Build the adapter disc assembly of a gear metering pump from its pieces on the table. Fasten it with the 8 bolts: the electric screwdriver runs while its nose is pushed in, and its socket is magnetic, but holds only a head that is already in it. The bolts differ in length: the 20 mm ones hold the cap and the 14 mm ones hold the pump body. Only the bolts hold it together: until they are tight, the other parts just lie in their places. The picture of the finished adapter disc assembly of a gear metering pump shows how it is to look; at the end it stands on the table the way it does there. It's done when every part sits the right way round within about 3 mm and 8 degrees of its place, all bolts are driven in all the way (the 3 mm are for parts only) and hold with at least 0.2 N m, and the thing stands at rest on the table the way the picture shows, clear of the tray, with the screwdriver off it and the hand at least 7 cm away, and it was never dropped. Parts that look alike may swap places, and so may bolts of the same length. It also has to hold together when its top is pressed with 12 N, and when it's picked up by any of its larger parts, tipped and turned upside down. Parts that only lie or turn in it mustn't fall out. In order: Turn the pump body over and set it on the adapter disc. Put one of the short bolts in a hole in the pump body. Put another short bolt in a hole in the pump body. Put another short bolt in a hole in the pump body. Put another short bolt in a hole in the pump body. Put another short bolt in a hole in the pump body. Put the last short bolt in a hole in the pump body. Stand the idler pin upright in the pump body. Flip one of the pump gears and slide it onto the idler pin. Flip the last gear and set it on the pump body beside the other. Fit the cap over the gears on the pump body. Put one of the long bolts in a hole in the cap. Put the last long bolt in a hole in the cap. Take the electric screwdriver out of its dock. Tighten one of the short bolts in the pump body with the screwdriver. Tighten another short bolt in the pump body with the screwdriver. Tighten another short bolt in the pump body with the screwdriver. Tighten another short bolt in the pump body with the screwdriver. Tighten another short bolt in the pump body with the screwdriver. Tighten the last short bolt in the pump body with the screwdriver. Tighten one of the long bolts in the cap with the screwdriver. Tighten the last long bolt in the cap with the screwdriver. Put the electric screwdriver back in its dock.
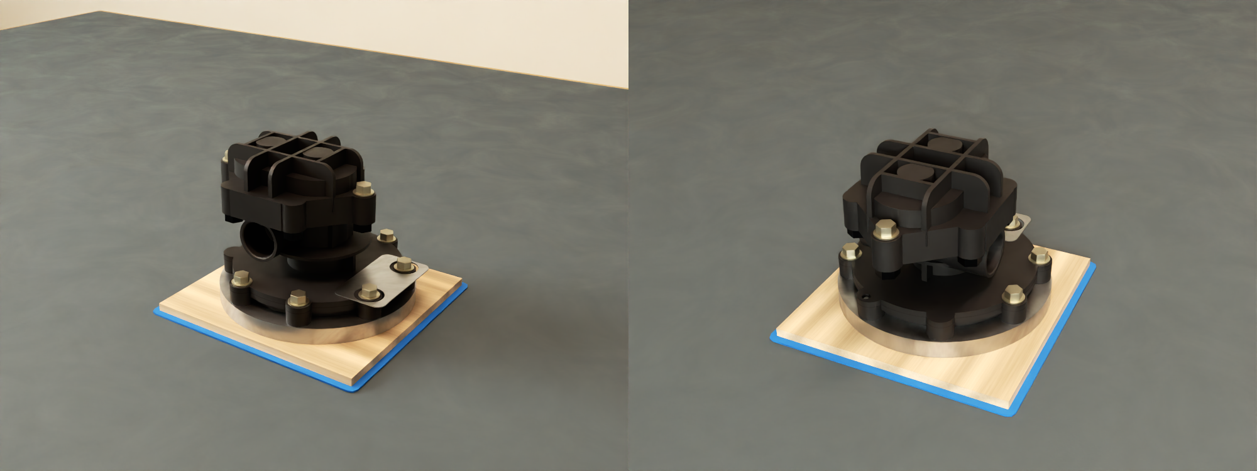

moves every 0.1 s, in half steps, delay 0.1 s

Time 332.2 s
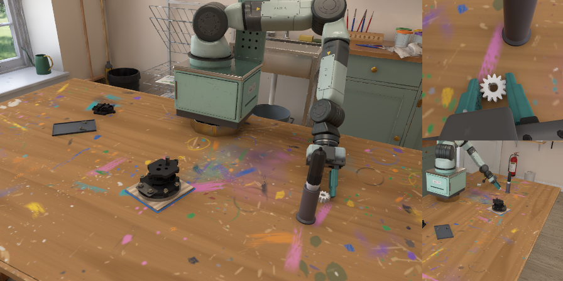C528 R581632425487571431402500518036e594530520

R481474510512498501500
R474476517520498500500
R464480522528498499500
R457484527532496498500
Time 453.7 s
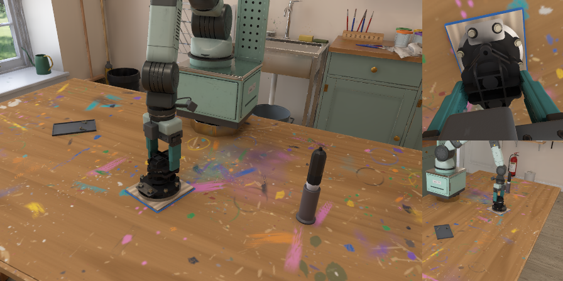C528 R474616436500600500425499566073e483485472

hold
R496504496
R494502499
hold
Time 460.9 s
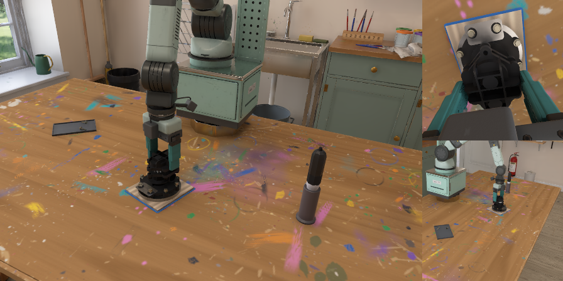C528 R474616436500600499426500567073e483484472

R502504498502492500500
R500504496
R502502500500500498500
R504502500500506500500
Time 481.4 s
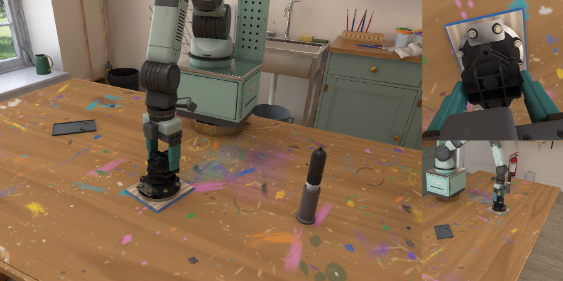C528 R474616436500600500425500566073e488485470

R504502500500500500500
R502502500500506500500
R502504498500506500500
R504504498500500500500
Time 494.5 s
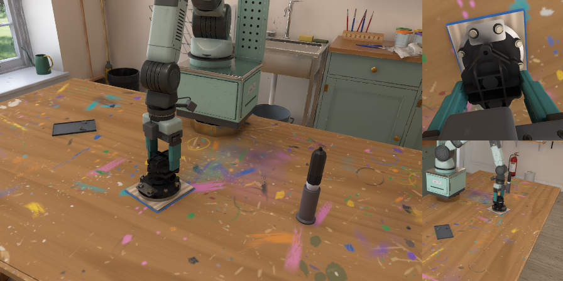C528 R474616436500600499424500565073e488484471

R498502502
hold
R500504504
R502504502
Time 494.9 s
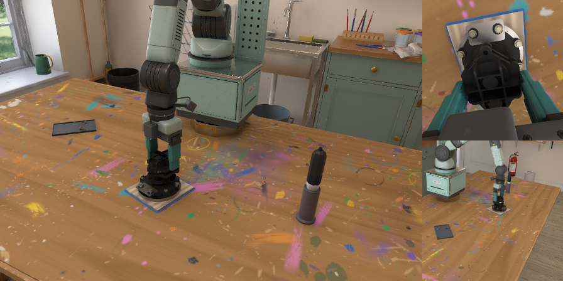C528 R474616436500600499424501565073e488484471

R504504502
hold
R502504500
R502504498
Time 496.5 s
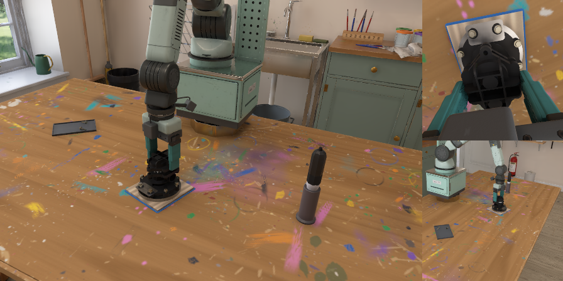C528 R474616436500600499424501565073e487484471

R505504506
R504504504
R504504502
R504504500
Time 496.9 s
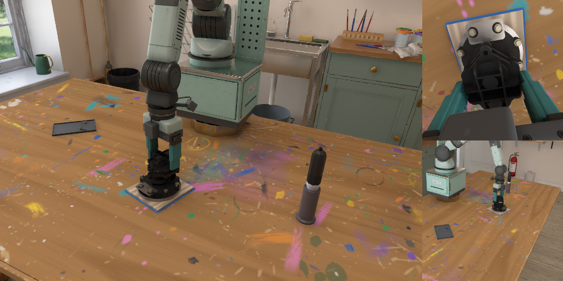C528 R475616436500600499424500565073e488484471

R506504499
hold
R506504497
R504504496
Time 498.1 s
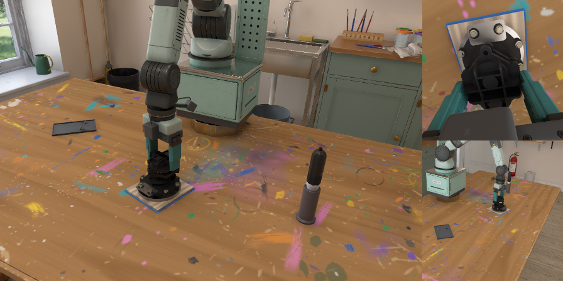C528 R474616435500600500424500565073e488485470

R494502501
hold
R496502502
hold
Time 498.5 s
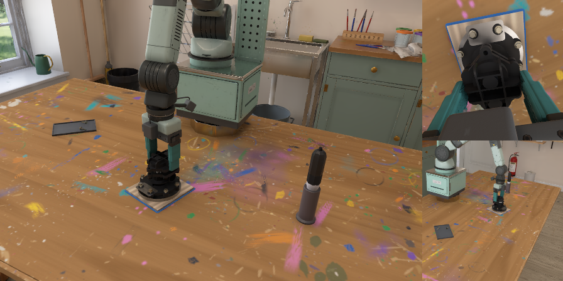C528 R474616436500600500424501565073e487485471

R498502504
hold
R500504504
R502504504
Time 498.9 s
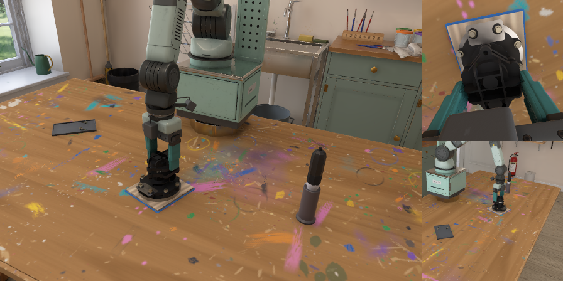C528 R474616436500600499424501565073e487484471

R502504504
R504504502
hold
R500502500
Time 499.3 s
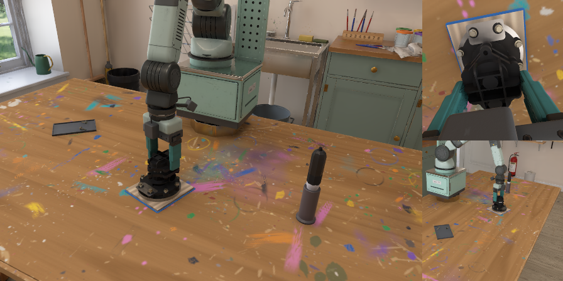C528 R475616436500600499424500565073e488484471

R500504500
hold
R500502500500502500500
R500504500500504500500
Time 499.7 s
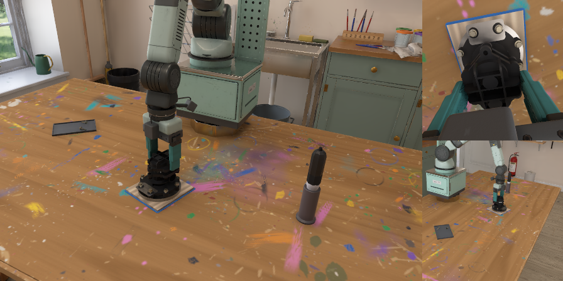C528 R474616436500600499424500565073e488484471

R500502500500502500500
R500502498500496500500
R500504498500492500500
R498504500500496500500
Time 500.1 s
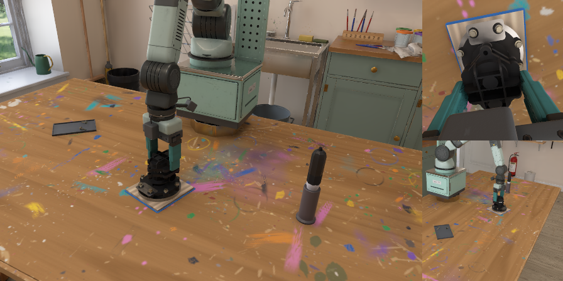C528 R474616436500600500423500564073e488484470

R498502500500504500500
R500502500500508500500
R500502502
R500502500498498500500
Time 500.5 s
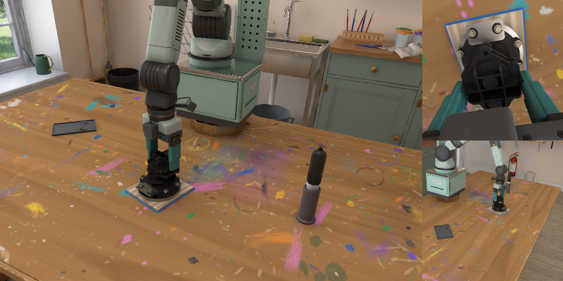C528 R474616436500600500425500566073e488485470

R500504500498492500500
R502502500
R502502500500502500500
R500504500500508500500
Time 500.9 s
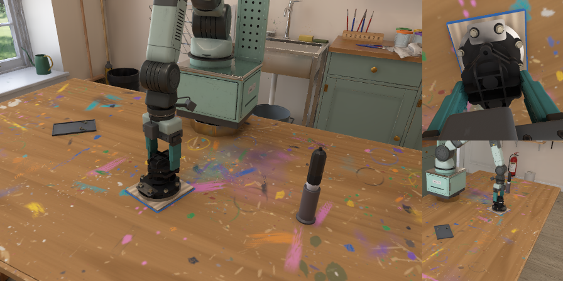C528 R474616436500600499423501564073e487484471

R502504500
R502502500500498500500
R502502498500494500500
R500502498500494500500
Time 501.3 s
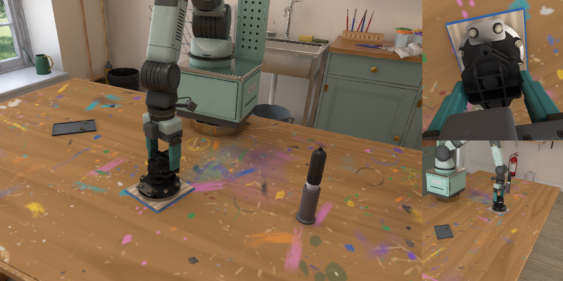C528 R475616436500600499424500565073e488484471

R500504498500500500500
R498504500500506500500
R498502500500506502500
R498502498498502502500
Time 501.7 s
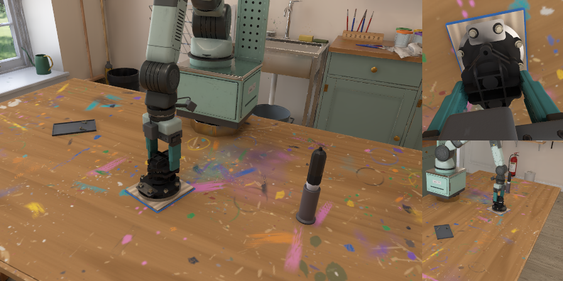C528 R474616436500600500424500566073e488485470

R496502500498496500500
R496502502500492500500
R498504502500496500500
R500502502500504500500
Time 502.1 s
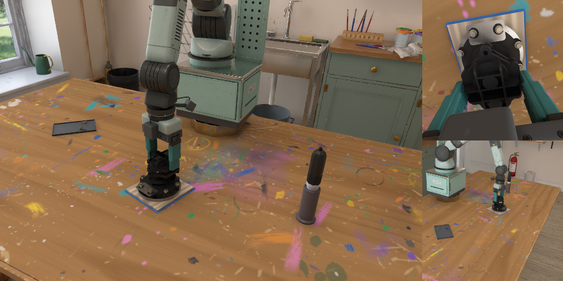C528 R474616436500600500423500563073e487484471

R500502502500508502500
R500504502
R500502502500496500500
R502502502500492500500
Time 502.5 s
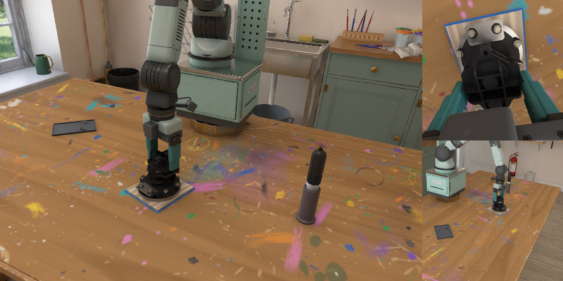C528 R474616436500600500425500566073e488484470

R504504502
R502504500500502500500
R502502500500508500500
R502502498
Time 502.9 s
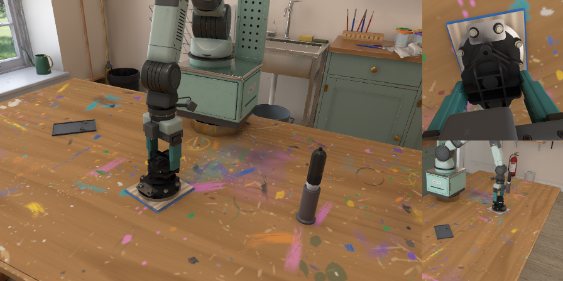C528 R474616436500600499424500565073e488484471

R502504498500498500500
R502504496500492498500
R500502496
R498502496498502500500
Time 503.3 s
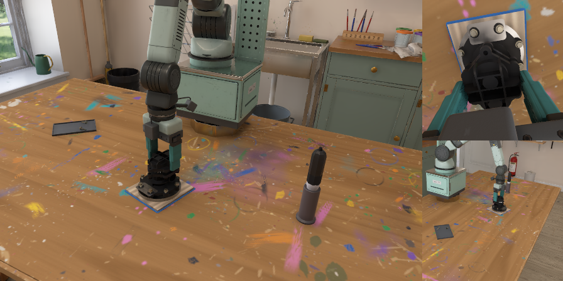C528 R475616436500600500423500563073e488485470

R498502496498506500500
R498502498500506500500
R496502498500500500500
R496502498498494500500
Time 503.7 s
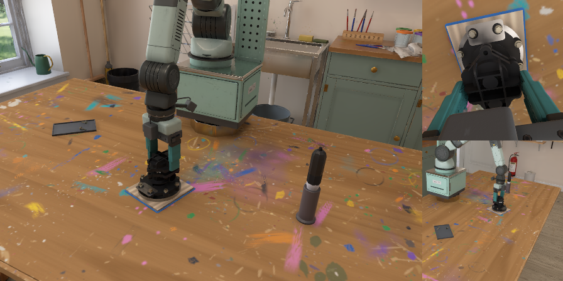C528 R474616436500600500425500566073e488485470

R496502500498494502500
R496502502498498502500
R496502502500504502500
R498502502500508502500
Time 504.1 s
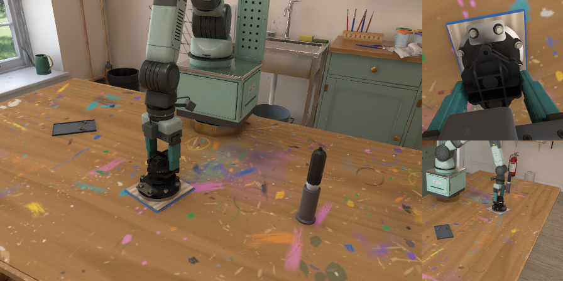C528 R474616436500600499423501564073e487484471

R498502504500504502500
R498502504500496500500
R500502504500492500500
R502504504
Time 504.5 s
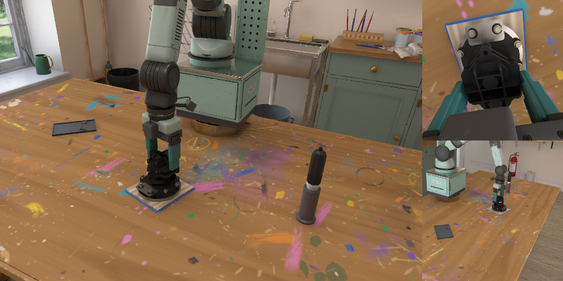C528 R474616436500600499424501565073e487484471

R502504504502502500500
R502502504502508500500
R504502504
R506504501500496500500
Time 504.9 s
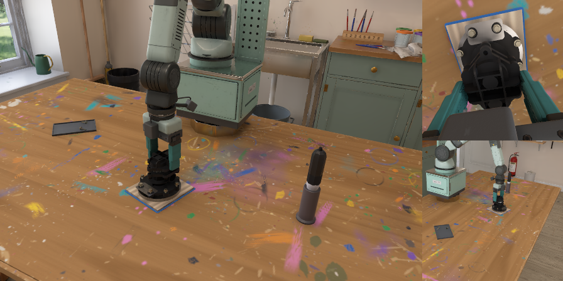C528 R474616436500600499425500566073e488484471

R504504500502492500500
R504504498
R504502498500502500500
R506502497498506498500
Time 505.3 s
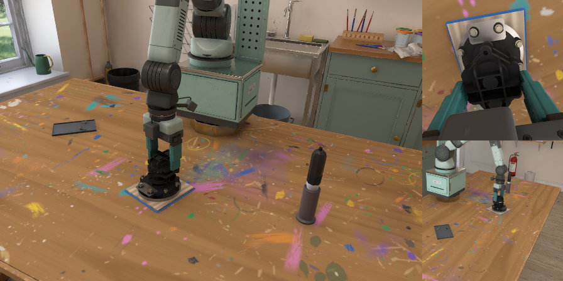C528 R475616436499600500423499564073e489484470

R504504498500506498500
R504504496500500498500
R503502494500494498500
R502502496498494500500
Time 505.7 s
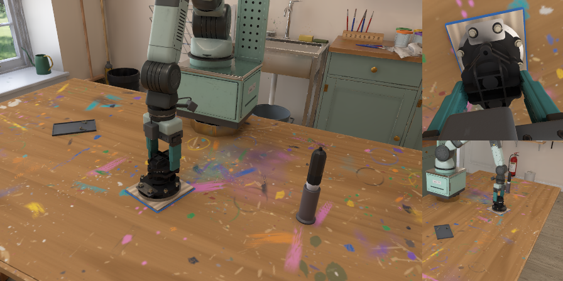C528 R475616436500600500424500565073e489485470

R502502496498500500500
R500502496498506500500
R498502496498506498500
R500502498
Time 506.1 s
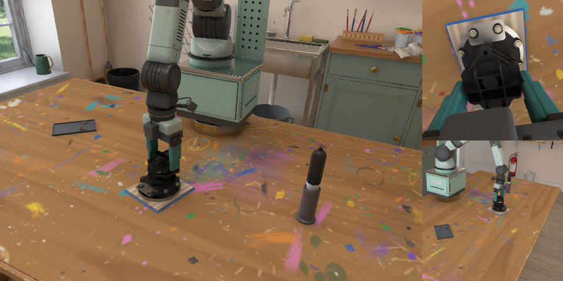C528 R474616435500600500424500566073e489485470

R500502500498496500500
R500502500500492502500
R500502498500496500500
R500502498500504500500
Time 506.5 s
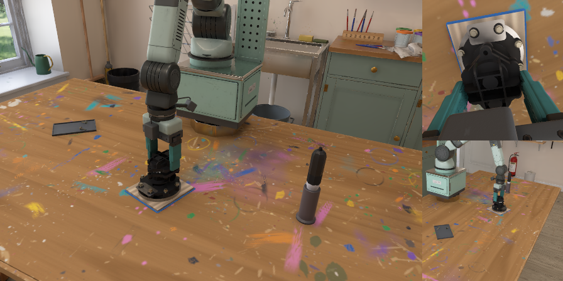C528 R474616436500600500423500563073e488485470

R498502500498508500500
R498502502
R500502500500496500500
R500502500500492500500
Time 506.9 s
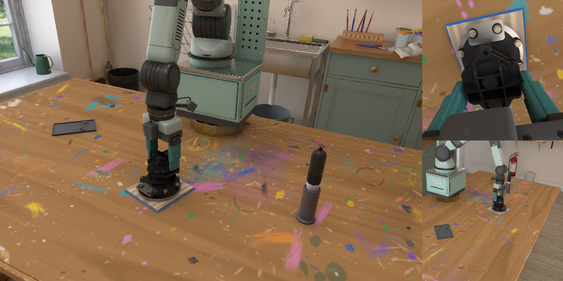C528 R474616436500600499425501566073e488484471

hold
R500502500500502500500
R502502500500508500500
R500504500
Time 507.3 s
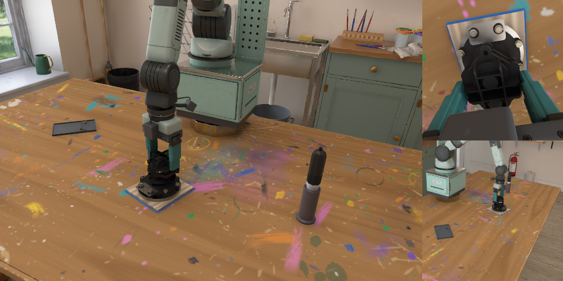C528 R474616436500600499424501565073e487484471

R500502500500498500500
R500502498500494500500
R500502498500494502500
R500502500500500500500
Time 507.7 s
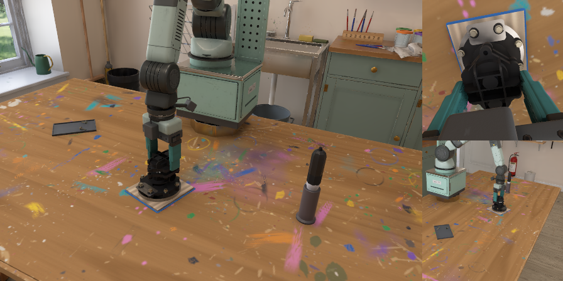C528 R474616436500600500423500564073e488485471

R498504500500506500500
R498502500500506500500
R498502500500500500500
R498502500498494500500
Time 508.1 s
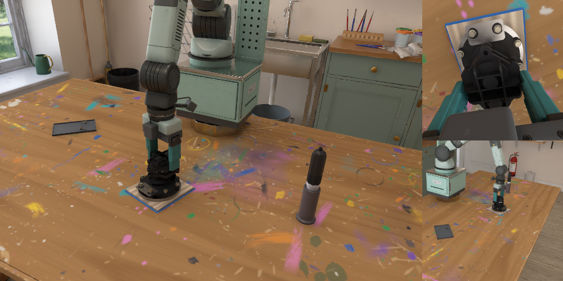C528 R474616436500600500425500566073e488485470

R498502502
hold
R500504502500504502500
R502504502502508502500
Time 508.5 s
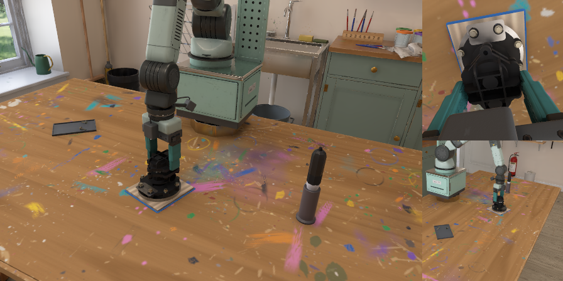C528 R474616436500600499423501564073e487484471

R502502502502502500500
R500502502500496500500
R502502500500494500500
R502504500500496500500
